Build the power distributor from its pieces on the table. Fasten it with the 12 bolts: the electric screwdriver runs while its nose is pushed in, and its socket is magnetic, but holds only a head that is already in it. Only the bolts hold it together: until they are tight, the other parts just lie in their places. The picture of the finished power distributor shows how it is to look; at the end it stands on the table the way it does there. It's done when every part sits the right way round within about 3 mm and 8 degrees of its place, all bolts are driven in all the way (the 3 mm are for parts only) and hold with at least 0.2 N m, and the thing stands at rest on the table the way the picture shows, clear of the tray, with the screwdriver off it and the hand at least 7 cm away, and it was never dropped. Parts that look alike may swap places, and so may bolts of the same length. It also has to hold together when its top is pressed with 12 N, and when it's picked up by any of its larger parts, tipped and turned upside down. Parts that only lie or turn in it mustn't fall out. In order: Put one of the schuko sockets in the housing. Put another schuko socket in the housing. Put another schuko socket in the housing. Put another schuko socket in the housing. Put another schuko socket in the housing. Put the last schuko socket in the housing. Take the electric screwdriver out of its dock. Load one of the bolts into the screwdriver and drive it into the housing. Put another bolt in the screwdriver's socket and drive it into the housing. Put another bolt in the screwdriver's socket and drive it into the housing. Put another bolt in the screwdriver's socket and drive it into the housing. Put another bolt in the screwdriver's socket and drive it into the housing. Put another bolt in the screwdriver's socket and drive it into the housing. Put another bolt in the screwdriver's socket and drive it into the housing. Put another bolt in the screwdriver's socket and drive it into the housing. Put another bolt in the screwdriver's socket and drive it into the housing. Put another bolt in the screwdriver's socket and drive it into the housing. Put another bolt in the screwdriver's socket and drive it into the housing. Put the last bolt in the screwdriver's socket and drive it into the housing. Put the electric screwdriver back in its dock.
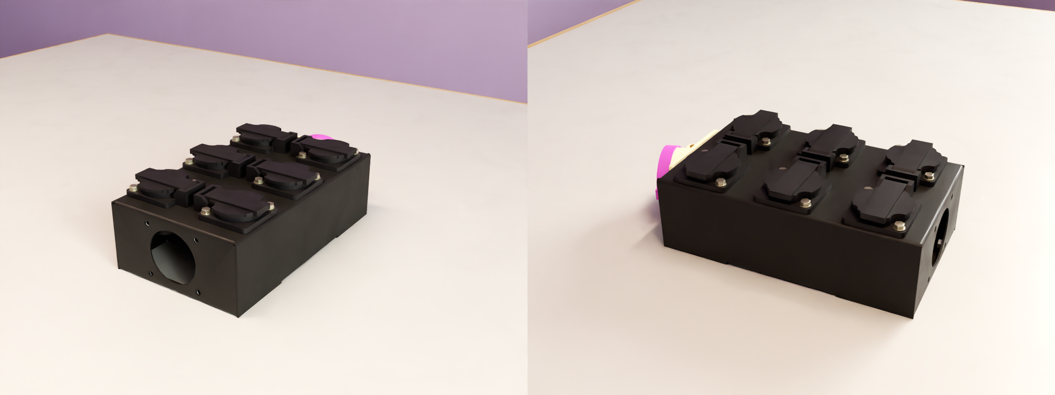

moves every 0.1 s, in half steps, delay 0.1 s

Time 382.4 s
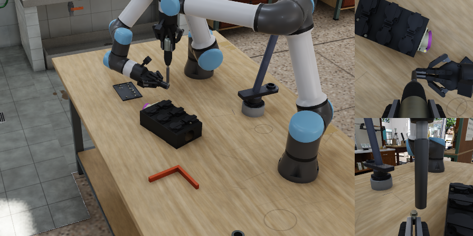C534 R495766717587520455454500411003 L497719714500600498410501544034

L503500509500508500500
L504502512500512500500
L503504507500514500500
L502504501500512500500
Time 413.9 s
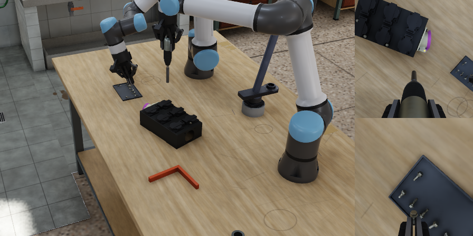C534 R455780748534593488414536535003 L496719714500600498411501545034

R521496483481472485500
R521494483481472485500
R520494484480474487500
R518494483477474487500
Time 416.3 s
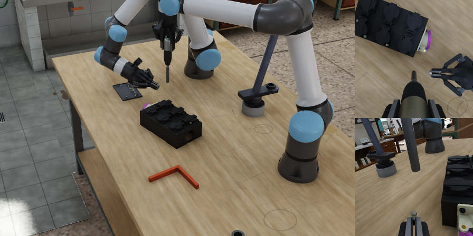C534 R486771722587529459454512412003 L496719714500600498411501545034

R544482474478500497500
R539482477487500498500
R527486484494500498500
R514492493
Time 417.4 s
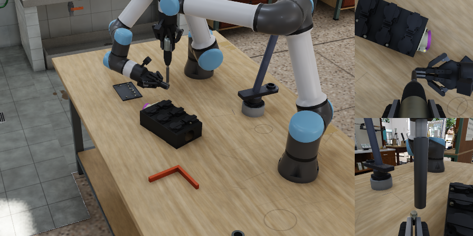C534 R495767717587520455454500411003 L496719714500600498411501545034

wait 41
L502498501
L503502507500496500500
L505504510500492500500
R500498500 L505506508500492500500
L501504503500492500500
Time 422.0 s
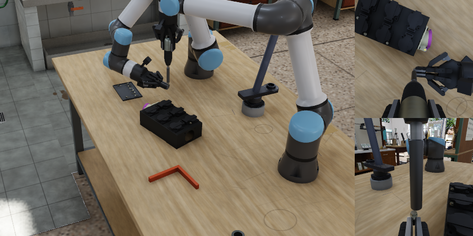C534 R495766717587520455454500411003 L497720715500600498409501542034

L500504500
L500504500
L500504500
L500504500
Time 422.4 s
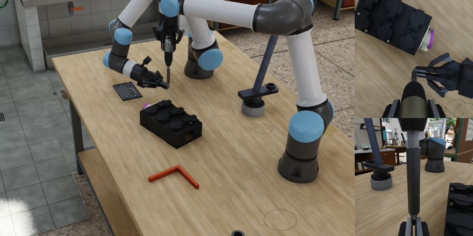C534 R495766717587520455454500411003 L497721716501600498408501539034

L500502500
L500500500500502500500
L500500500500506500500
L500500500500508500500
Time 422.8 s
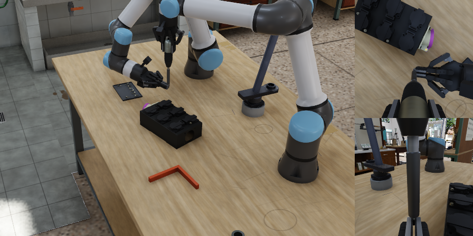C534 R495766717587520455454500411003 L497722716501600498408501540034

L500500500500494500500
L500500500500482500500
L500500500500486500500
hold
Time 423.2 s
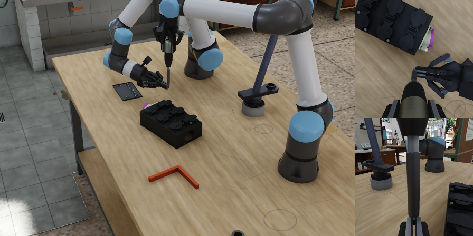C534 R495766717587520455454500411003 L497722716501600498406501535034

hold
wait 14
R500500500500500500514
R500500500500500500504
hold
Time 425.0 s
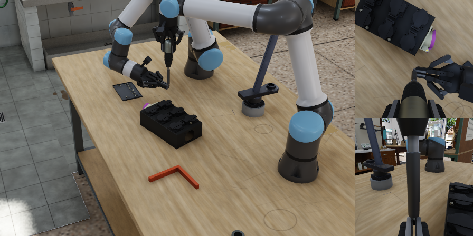C534 R495766717587520455454500411017 L497722716501600498406501534034

hold
hold
hold
hold
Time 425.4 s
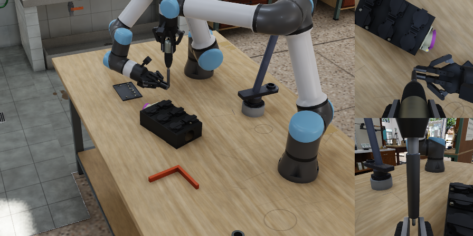C534 R495766717587520455454500411010 L497722716501600498406501534034

hold
hold
hold
hold
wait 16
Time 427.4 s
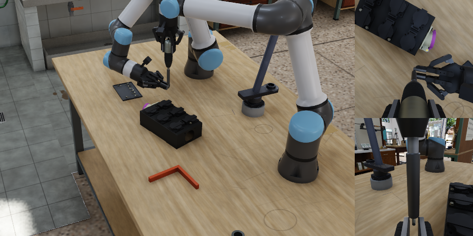C534 R495766717587520455454500411010 L497722716501600498406501534034

hold
R497500501 L500496500
R486504507 L500490500
R474508514503500499500 L502484494500502500500
R461510523512500500500 L508486469500508500500
R455510528522500503500 L514492442500512500500
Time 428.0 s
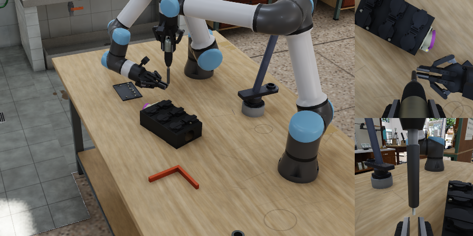C534 R491768719587521456454502411010 L497720714501600498407501536034

R464510526531500504500 L519498424500516500500
R473508523536500504500 L523504414500520500500
R476506522537502505500 L522506412500520500500
R476506522537504505500 L519508412498520499500
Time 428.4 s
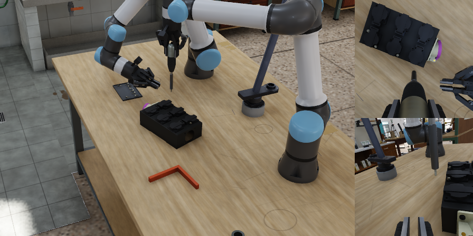C534 R483770725586533461453521414010 L502721697500600499412501548034

R479506522536506507500 L521506413498518499500
R479506522538506508500 L521508416497518501500
R480506520535508509500 L518512428497516501500
R479506522535510509500 L514518442498514499500
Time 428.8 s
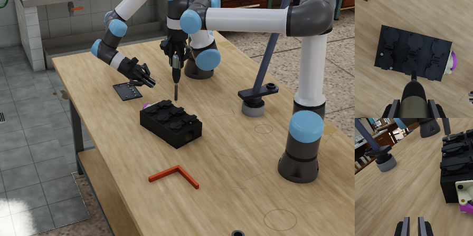C534 R478771729583547468448542426010 L506723679500600499420501560034

R479506522535510509500 L507518471
R479506522534512510500 L501514491
R480506520533514512500 L497506501
R478504519533516512500
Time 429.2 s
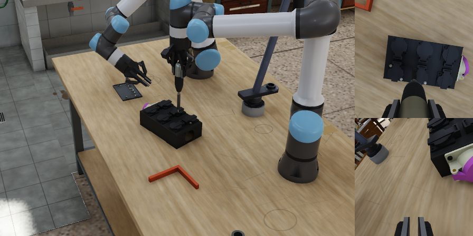C534 R473772734576559475438555444010 L507727673500600498423501563034

R478504519531516511500
R478504519531516511500
R481506518530518512500
R481504518529520514500
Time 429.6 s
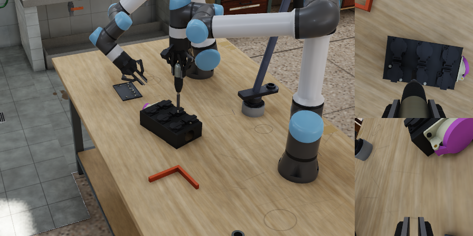C534 R468773738569570481428561466010 L507727673500600498423501563034

R480504520529520514500
R479506517527522513500
R481506518526522515500
R480506520526522515500
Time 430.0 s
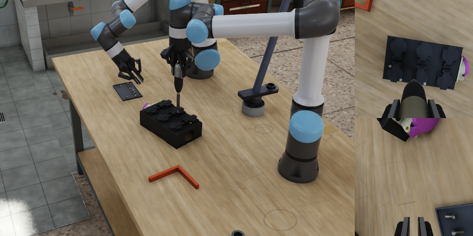C534 R464775743559580486419558492010 L507727673500600498423501563034

R480506520525524514500
R481504518523524515500
R479504517522524517500
R479504517522526517500
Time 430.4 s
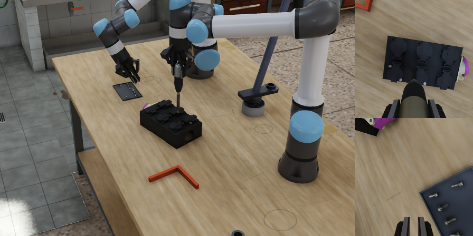C534 R459776747548588492414548517010 L507727673500600498423501563034

R481506518521528516500
R482504517521528516500
R481506518518528516500
R482506520517528518500
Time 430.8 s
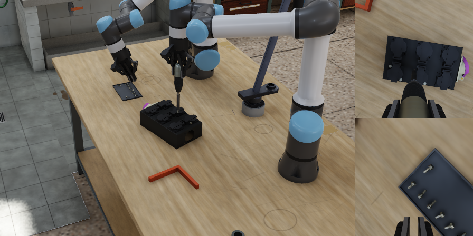C534 R455777751536593497416534542010 L507727673500600498423501563034

R482504520517528518500
R481504518517528518500
R479504517515530517500
R483504515512530518500
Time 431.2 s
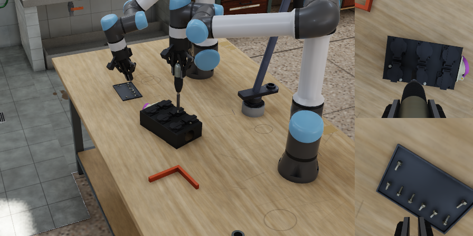C534 R451778755524597502424517563010 L507727673500600498423501563034

R482504517513530520500
R482504517513530520500
R482504517511530519500
R480506516510530518500
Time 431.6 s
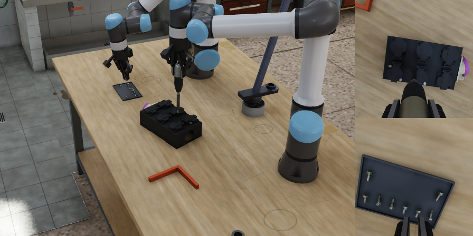C534 R447779759511599507440501580010 L507727673500600498423501563034

R482510517508530520500
R485514516508530520500
R486524515506526516500
R488532511504520512500
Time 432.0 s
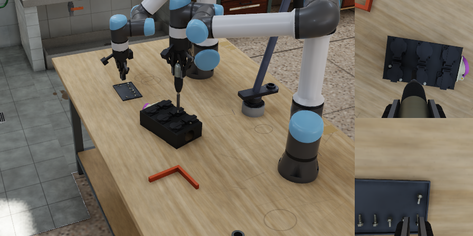C534 R443781762499599511460489591010 L507727673500600498423501563034

R494530506502510508500
R497522501
hold
hold
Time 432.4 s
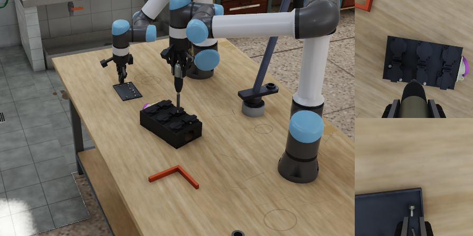C534 R442787763496599513467487594010 L507727673500600498423501563034

hold
hold
hold
hold
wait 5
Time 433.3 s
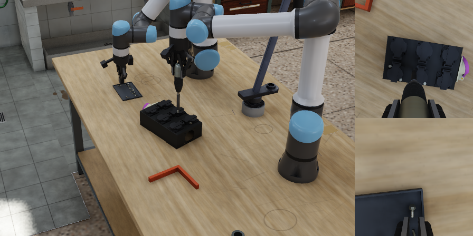C534 R442787763495599513467487593010 L507727673500600498423501563034

hold
hold
hold
hold
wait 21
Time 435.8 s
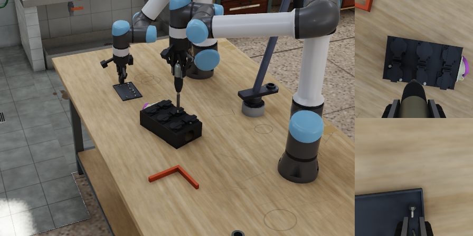C534 R442787763495599513467487593010 L507727673500600498423501563034

hold
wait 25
L500500500
L499504502
L499508502
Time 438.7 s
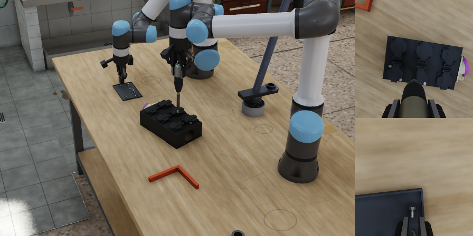C534 R442787763495599513467487593010 L507728673500600498423501563034

L499510502
L500510500
L500510500
L500508500
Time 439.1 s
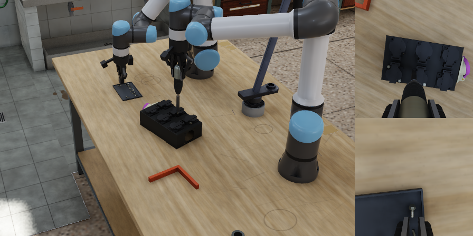C534 R442787763495599513467487593010 L507730673500600498423501563034

L500506500
L500504500
L500502500
hold
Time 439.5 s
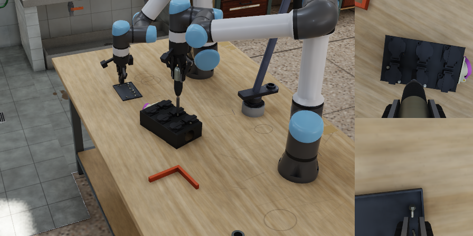C534 R442787763495599513467487593010 L507732673500600498423501563034

hold
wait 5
L500502500
L500508500
L500512500
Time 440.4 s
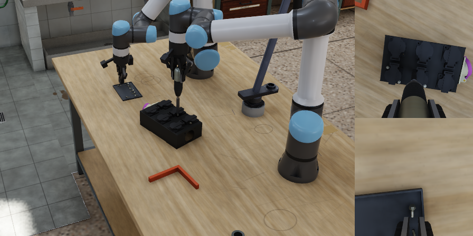C534 R442787763495599513467487593010 L507733673500600498423501563034

L500512500
L500512500
hold
hold
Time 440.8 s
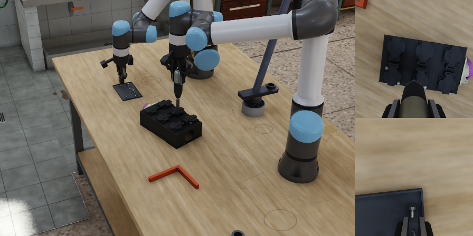C534 R442787763495599513467487593010 L507734673500600498423501563034

L500508500
L500510500
hold
L503510499
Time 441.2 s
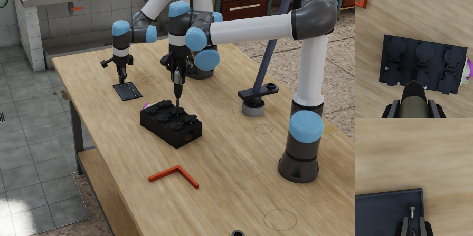C534 R442787763495599513467487593010 L507735673500600498423501563034

hold
hold
L500510500
hold
